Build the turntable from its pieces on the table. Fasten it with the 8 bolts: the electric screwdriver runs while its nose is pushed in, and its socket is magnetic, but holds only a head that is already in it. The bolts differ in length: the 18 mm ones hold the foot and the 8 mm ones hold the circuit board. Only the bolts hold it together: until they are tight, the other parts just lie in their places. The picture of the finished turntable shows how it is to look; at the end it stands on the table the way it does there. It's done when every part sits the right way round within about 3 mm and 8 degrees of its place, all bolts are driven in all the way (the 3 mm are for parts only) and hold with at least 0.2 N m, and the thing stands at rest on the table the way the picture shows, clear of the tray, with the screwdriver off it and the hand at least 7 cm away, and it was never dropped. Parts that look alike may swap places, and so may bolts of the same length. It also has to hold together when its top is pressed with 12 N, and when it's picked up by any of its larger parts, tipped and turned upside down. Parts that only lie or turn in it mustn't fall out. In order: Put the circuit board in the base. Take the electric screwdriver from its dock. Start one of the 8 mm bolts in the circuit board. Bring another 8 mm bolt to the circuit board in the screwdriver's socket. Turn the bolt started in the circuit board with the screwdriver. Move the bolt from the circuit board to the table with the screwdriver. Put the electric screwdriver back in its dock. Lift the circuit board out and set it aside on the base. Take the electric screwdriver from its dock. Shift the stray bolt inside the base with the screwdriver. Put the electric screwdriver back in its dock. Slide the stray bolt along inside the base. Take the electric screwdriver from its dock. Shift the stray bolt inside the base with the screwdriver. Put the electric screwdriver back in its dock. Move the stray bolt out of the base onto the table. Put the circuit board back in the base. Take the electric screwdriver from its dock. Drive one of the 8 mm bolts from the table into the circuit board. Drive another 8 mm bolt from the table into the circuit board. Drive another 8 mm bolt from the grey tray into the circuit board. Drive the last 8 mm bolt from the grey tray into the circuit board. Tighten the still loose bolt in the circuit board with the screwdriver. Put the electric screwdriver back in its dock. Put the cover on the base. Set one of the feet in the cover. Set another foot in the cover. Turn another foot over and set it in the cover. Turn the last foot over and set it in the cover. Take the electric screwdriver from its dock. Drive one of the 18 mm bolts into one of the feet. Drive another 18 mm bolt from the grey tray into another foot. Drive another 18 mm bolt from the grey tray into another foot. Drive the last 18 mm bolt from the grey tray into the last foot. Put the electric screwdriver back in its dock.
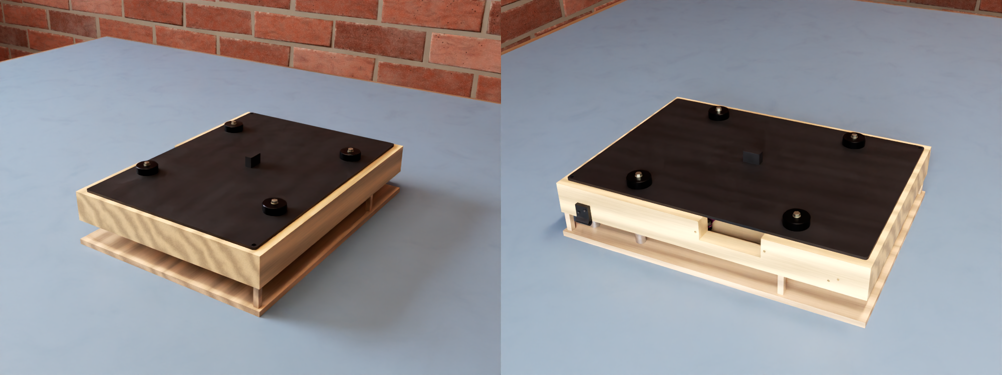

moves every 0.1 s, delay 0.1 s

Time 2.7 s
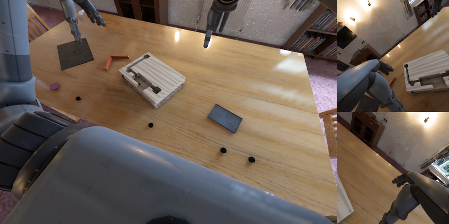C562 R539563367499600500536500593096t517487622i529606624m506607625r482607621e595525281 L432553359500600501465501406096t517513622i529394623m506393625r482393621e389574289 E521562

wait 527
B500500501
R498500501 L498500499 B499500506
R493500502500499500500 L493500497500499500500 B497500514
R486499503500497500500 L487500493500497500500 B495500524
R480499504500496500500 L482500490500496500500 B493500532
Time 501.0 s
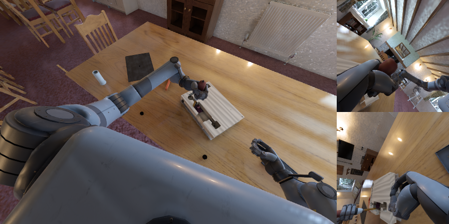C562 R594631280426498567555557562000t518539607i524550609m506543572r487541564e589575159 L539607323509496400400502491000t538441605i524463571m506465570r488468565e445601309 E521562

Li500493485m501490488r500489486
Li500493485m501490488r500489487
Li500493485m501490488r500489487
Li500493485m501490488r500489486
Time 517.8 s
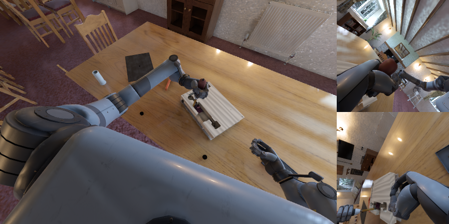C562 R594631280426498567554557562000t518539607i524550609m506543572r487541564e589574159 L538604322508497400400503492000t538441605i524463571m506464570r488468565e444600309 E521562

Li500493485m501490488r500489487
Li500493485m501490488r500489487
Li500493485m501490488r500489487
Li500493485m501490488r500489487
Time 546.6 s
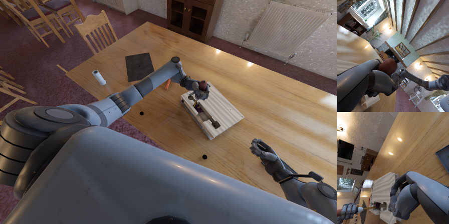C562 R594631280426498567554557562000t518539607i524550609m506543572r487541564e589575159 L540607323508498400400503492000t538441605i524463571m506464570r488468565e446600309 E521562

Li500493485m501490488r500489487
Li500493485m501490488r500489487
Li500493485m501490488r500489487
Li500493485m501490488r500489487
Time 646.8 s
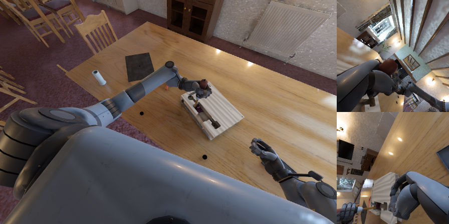C562 R594631281426498567554557562000t518539607i524550609m506543572r487541564e588575159 L544606324534495406406503466000t538441604i524463571m506465570r488468564e437603304 E521562

Li500493484m502490486r500488490
Li500493484m502490486r500488490
Li500493484m502490486r500488490
Li500493484m502490486r500488490
Li500493483m502490486r500488490
Li500493483m502490486r500488490
Li500493484m502490486r500488489
Li500493484m502490486r500488489
Li500493484m502490486r500488490
Li500493484m502490487r500488490
Li500493484m502490487r500488490
Li500493484m502490486r500488490
Li500493484m502490486r500488490
Li500493484m502490486r500488490
Li500493484m502490486r500488490
Li500493484m502490486r500488489
Li500493484m502490486r500488489
Li500493484m502490486r500488489
Li500493484m502490486r500488490
Li500493484m502490486r500488490
Li500493484m502490486r500488490
Li500493484m502490486r500488490
Li500493484m502490486r500488490
Li500493484m502490486r500488490
Li500493484m502490486r500488489
Li500493484m502490486r500488489
Li500493484m502490486r500488489
Li500493484m502490486r500488490
Li500493484m502490486r500488490
Li500493484m502490486r500488490
Li500493484m502490486r500488490
Li500493484m502490486r500488490
Li500493484m502490486r500488490
Li500493484m502490486r500488489
Li500493484m502490486r500488489
Li500493484m502490486r500488489
Li500493484m502490486r500488490
Li500493484m502490486r500488490
Li500493484m502490486r500488490
Li500493484m502490486r500488490
Li500493484m502490486r500488490
Li500493484m502490486r500488490
Li500493484m502490486r500488489
Li500493484m502490486r500488489
Li500493484m502490486r500488489
Li500493484m502490486r500488490
Li500493484m502490486r500488490
Li500493484m502490486r500488490
Li500493484m502490486r500488490
Li500493484m502491486r500488490
Li500493484m502491486r500488490
Li500493484m502491486r500488490
Li500493484m502490486r500488489
Li500493484m502490486r500488489
Li500493484m502491486r500488489
Li500493484m502491486r500488490
Li500493484m502491486r500488490
Li500493484m502490486r500488490
Li500493484m502490486r500488490
Li500493484m502491486r500488490
Li500493484m502491486r500488490
Li500493484m502491486r500488490
Li500493484m502490486r500488490
Li500493484m502490486r500488490
Li500493484m502491486r500488489
Li500493484m502491486r500488489
Li500493484m502491485r500488490
Li500493484m502490486r500488490
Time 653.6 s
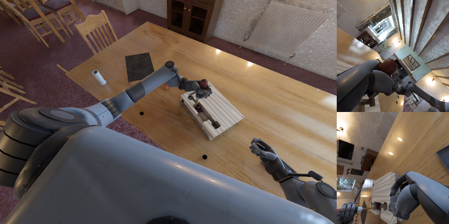C562 R594631281426498567554557562000t518539607i524550609m506543572r487541564e588575159 L544606324534495406406503466000t538441604i524463571m506464570r488468565e437603304 E521562

Li500493484m502490486r500488490
Li500493484m502490486r500488490
Li500493484m502490486r500488490
Li500493484m502490486r500488490
Li500493484m502490486r500488490
Li500493484m502490486r500488490
Li500493484m502490486r500488490
Li500493484m502490486r500488490
Li500493484m502490486r500488490
Li500493484m502490486r500488490
Li500493484m502490486r500488490
Li500493484m502490486r500488490
Li500493484m502490486r500488490
Li500493484m502490486r500488490
Li500493484m502490486r500488490
Li500493484m502490486r500488490
Li500493484m502490486r500488490
Li500493484m502490486r500488490
Li500493484m502490486r500488490
Li500493484m502490486r500488490
Li500493484m502490486r500488490
Li500493484m502490486r500488490
Li500493484m502490486r500488490
Li500493484m502490486r500488490
Li500493484m502490486r500488490
Li500493484m502490486r500488490
Li500493484m502490486r500488490
Li500493484m502490486r500488490
Li500493484m502490486r500488490
Li500493484m502490486r500488490
Li500493484m502490486r500488490
Li500493484m502490486r500488490
Li500493484m502490486r500488490
Li500493484m502490486r500488490
Li500493484m502490486r500488490
Li500493484m502490486r500488490
Li500493484m502490486r500488490
Li500493484m502490486r500488490
Li500493484m502490486r500488490
Li500493484m502490487r500488490
Li500493484m502490487r500488490
Li500493484m502490487r500488490
Li500493484m502490486r500488490
Li500493484m502490486r500488490
Li500493484m502490486r500488490
Li500493484m502490486r500488490
Li500493484m502490486r500488489
Li500493484m502490486r500488489
Li500493484m502490486r500488489
Li500493484m502490486r500488490
Li500493484m502490486r500488490
Li500493484m502490486r500488490
Li500493484m502490486r500488490
Li500493484m502490486r500488490
Li500493484m502490486r500488490
Li500493484m502490486r500488490
Li500493484m502490486r500488490
Li500493484m502490486r500488489
L500497500i500493484m502490486r500488489
L500495500i500493484m502490486r500488489
L501492500i500493484m502490486r500488490e497496504
L503489499i500493484m502490486r500488490
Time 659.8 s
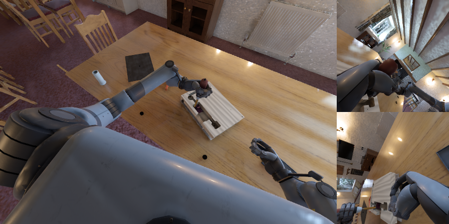C562 R594631281426498567554557562000t518539607i524550609m506543572r487541564e588575159 L544604324534495406406503466000t538441604i524463571m506464570r488468564e436602305 E521562

L508490499i500493484m502490486r500488490
L512492499i500493484m502490486r500488490
L515495499i500493484m502490486r500488490
L517498499i500493484m502490486r500488490
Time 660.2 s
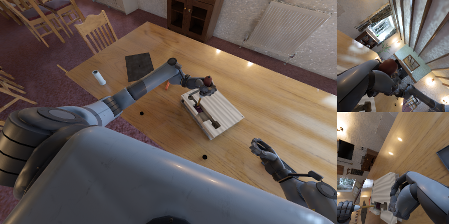C562 R594630281426498567554557562000t518539607i524550609m506543572r487541564e588575159 L549600324534495406406503466000t538441604i524463571m506464570r488468565e439602306 E521562

L512501499i500493484m502490486r500488490
L506502499i500493484m502490486r500488490
Li500493484m502490486r500488489
Li500493484m502490486r500488489
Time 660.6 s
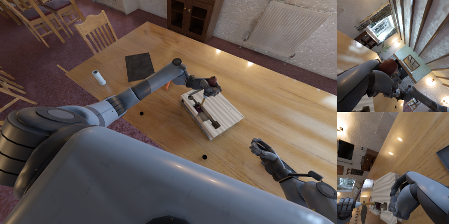C562 R594630281426498567554557562000t518539607i524550609m506543572r487541564e588575159 L553601324534495406406503466000t538441604i524463571m506464570r488468564e442602307 E521562

L500499500i500493484m502490486r500488489
Li500493484m502490486r500488490
Li500493484m502490486r500488490
Li500493484m502490486r500488490
Li500493484m502490486r500488490
Li500493484m502490486r500488490
Li500493484m502490486r500488490
Li500493484m502490486r500488490
Li500493484m502491486r500488490
Li500493484m502491486r500488489
Li500493484m502491486r500488489
Li500493484m502490486r500488490
Li500493484m502490486r500488490
Li500493484m502490486r500488490
Li500493484m502490486r500488490
Li500493484m502490486r500488490
Li500493484m502490486r500488490
Li500493484m502490486r500488490
Li500493484m502490486r500488490
Li500493484m502490486r500488490
Li500493484m502491486r500488490
Li500493484m502491486r500488489
Li500493484m502490486r500488489
Li500493484m502490486r500488490
Li500493484m502490486r500488490
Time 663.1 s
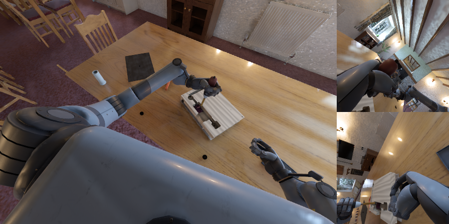C562 R594630281426498567554557562000t518539607i524550609m506543572r487541564e588575159 L553601324534495406406503466000t538441604i524463571m506465570r488468564e442602307 E521562

Li500493484m502490486r500488490
Li500493484m502491486r500488490
Li500493484m502491486r500488490
Li500493484m502490486r500488490
Li500493484m502490486r500488490
Li500493484m502490486r500488490
Li500493484m502491486r500488490
Li500493484m502491486r500488490
Li500493484m502490486r500488490
Li500493484m502490486r500488489
Li500493484m502491486r500488489
Li500493484m502491486r500488490
Li500493484m502490486r500488490
Li500493484m502490486r500488490
Li500493484m502490486r500488490
Li500493484m502490486r500488490
L500500499501500500500i500493484m502491486r500488490
L500501499502500500500i500493485m502491486r500488490
L500501499503500501500i500493485m502490486r500488490
L500502499i500493484m502490486r500488490
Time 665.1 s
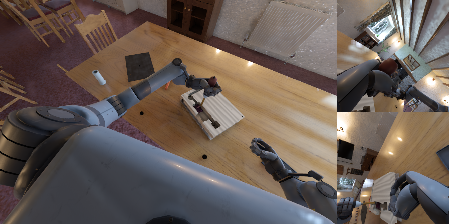C562 R594630281426498567554557562000t518539607i524550609m506543572r487541564e588575159 L553602324534497406406503466000t538441604i524463571m506465570r488468565e442602307 E521562

L499502500i500493484m502490486r500488490
L499503500i500493484m502491486r500488490
L500503500i500493485m502491486r500488490
L501503500i500493485m502490486r500488489
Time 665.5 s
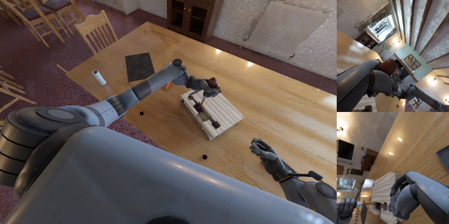C562 R594630281426498567554557562000t518539607i524550609m506543572r487541564e588575159 L553603324534497406406503466000t538441604i524463571m506465570r488468565e442602307 E521562

L501502499i500493484m502490486r500488489
L501501499i500493484m502490486r500488490
L500501500i500493484m502490486r500488490
L499501500i500493485m502490486r500488490
